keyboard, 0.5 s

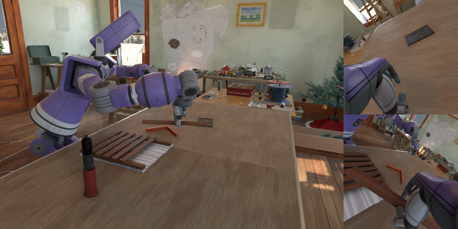R 27 320 912, -5 100 7, -8 -7 99, 11, tips 18 28 107, 18 64 108, 7 45 63, -10 44 55. L -49 395 1558, -12 99 -4, -99 -12 -6, 15, tips 17 -26 107, 17 -68 108, 6 -44 74, -10 -40 66. Base. Camera 1237, 1 29 96, 100 -2 0

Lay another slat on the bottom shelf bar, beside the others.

R> a39 f25 w14 i2 q20 x11 index 0 0 -1
